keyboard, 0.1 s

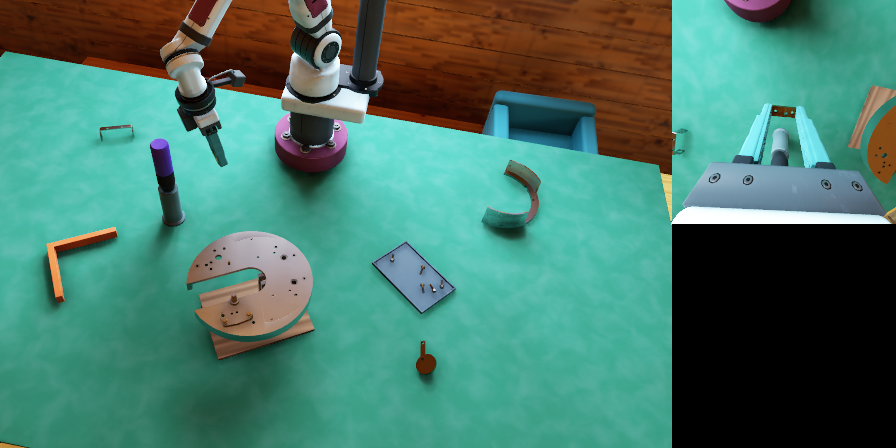R -170 894 897, 16 98 9, 46 1 -89, 35. Camera 1042, 6 77 63, 100 -7 0

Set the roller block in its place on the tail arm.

> r2 s7 q4 x35
